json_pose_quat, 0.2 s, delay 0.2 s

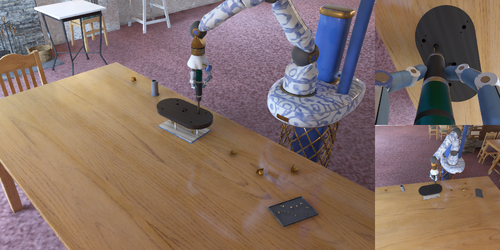R 388 -316 246, 0 1 -100, 72 -70 -1, 21, tips 0 -24 145, 16 9 145, -12 7 146. Base. Camera 1389 662 933, -58 -61 -54, -72 69 0
{"arm": {"position": [0.388, -0.316, 0.246], "rotation": [0.006, -0.921, -0.390, -0.003], "gripper": 0.021, "thumb": [0.000, -0.024, 0.145], "index": [0.016, 0.009, 0.145], "middle": [-0.012, 0.007, 0.146]}, "base": [0.000, 0.000, 0.000]}

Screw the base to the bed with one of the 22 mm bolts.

{"arm": {"position": [0.388, -0.314, 0.242], "rotation": [0.006, -0.921, -0.390, -0.004], "gripper": 0.007, "thumb": [0.002, 0.008, 0.126], "index": [-0.014, -0.020, 0.113], "middle": [0.008, -0.006, 0.132]}}
